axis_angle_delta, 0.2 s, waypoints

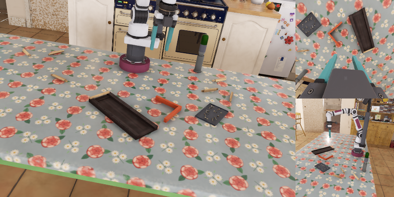R 366 142 270, -4 -5 -100, 36 -93 4, 50. Camera 1395 191 644, -86 -6 -51, -13 98 12

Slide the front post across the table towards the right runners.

position: 1.4 -2.1 -4.5; rotation: 0.05 0.05 1.00 7.5; gripper: 4.1
